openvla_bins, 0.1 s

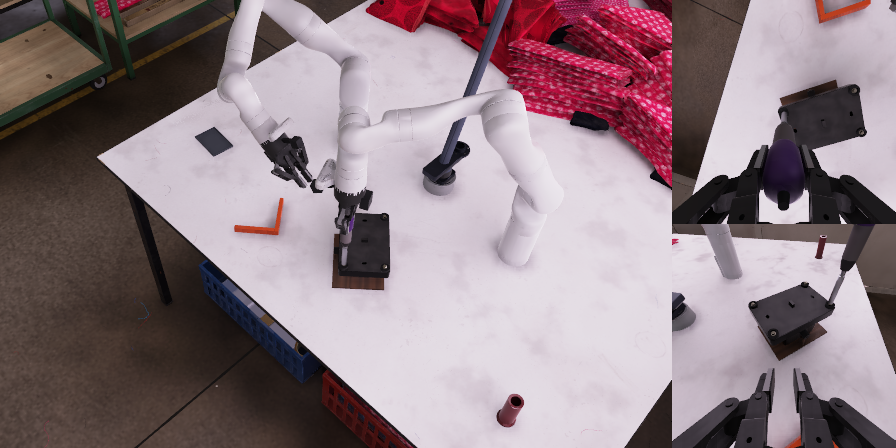R -93 -131 1862, 59 75 28, -56 64 -53, 21. L 28 -6 1651, -4 63 78, 35 -72 60, 34. Camera 1573, 3 -63 -78

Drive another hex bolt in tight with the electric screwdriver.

128 128 128 128 128 128 63 127 129 128 128 137 139 60
